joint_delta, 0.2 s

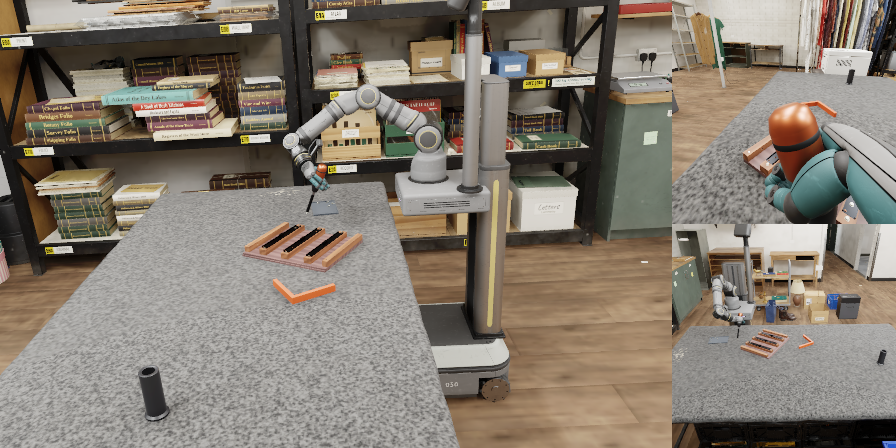R joints 9 49 18 77 35 84 -70, 436 157 149, -67 14 -73, 20 98 1, 0, tips 12 28 101, 17 34 102, 4 36 101. Torso joints 512. Base. Camera 358 2042 743, 3 -93 -36, -100 -1 -6

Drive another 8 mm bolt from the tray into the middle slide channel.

R503516521508583465568500t502510497i497487492m500500500
